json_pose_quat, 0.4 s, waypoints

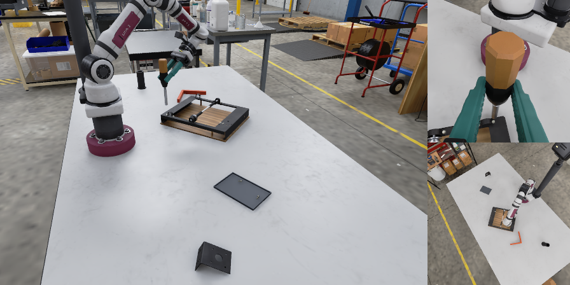R 231 97 207, -73 -39 -56, -47 88 0, 30. Camera 53 -998 575, 29 81 -52, 94 -33 1
{"arm": {"position": [0.231, 0.097, 0.207], "rotation": [0.455, 0.212, -0.857, 0.114], "gripper": 0.030}}

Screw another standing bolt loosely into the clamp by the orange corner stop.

{"arm": {"position": [0.339, 0.019, 0.219], "rotation": [0.362, 0.400, -0.817, 0.202], "gripper": 0.001}}
